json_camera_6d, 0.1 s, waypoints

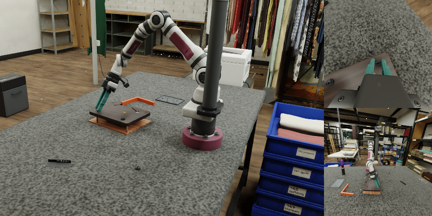R -297 -2 1414, -45 89 8, -50 -33 80, 20. Camera 587, 4 -93 -36
{"arm": {"position": [-0.297, -0.002, 1.414], "rotation": [-0.740, -0.321, -0.591, -0.498, -0.330, 0.802], "gripper": 0.020}}

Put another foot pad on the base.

{"arm": {"position": [-0.298, 0.001, 1.415], "rotation": [-0.741, -0.321, -0.589, -0.496, -0.329, 0.804], "gripper": 0.000}}
